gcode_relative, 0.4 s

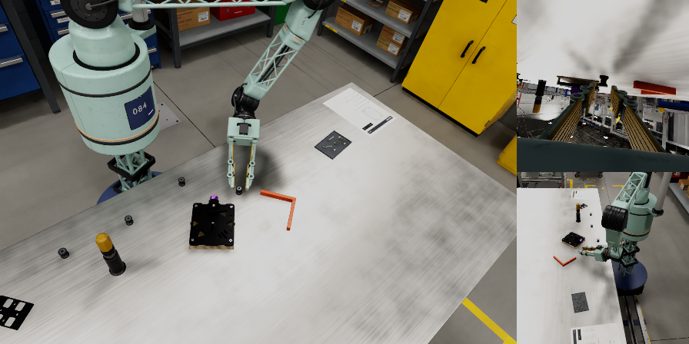R 519 41 43, 46 -81 -37, 87 49 0, 40. Base. Camera 876 -629 1011, -26 59 -76, 86 50 9

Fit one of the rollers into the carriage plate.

G91 G1 X-0.2 Y0.4 Z-8.8
